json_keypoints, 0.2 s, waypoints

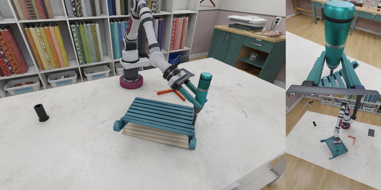R 605 49 224, 82 34 -46, 38 -92 0, 38. Camera 926 -336 564, -75 35 -56, 42 91 0
{"arm": {"points": [506.6, 8.0, 279.6, 593.4, 75.8, 223.9, 615.8, 22.1, 223.7]}}

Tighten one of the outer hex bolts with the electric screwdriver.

{"arm": {"points": [506.3, 7.4, 278.2, 600.5, 57.7, 222.6, 608.2, 39.3, 222.5]}}
